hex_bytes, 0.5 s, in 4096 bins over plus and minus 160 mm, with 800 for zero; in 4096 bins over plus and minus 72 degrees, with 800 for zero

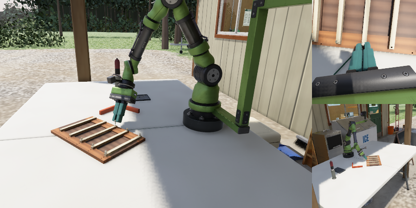R -145 340 792, -21 85 -48, -91 1 40, 6. Camera 382, 1 33 94, 100 -2 0

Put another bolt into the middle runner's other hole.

7F37FD81C8017F47F0FF6
